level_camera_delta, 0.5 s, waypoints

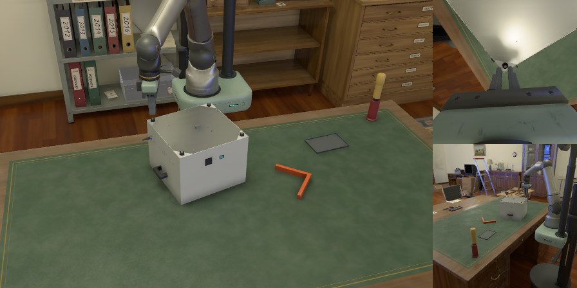R -199 828 1391, 1 100 0, 2 0 -100, 13. Base. Camera 1065, 1 57 82, 100 -2 0

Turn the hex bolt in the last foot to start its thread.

R500509500500420501500
